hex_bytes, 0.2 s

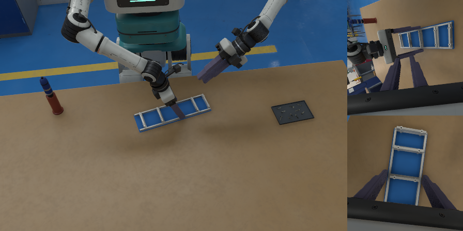R -39 1130 936, 32 94 11, 33 0 -94, 90. L 65 961 938, -74 64 -20, 62 77 17, 24. Base. Camera 1920, -4 78 62, 100 5 0

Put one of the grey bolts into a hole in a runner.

82D7FF7878008008004B57D68737CC7AB7E37F8D01800800800
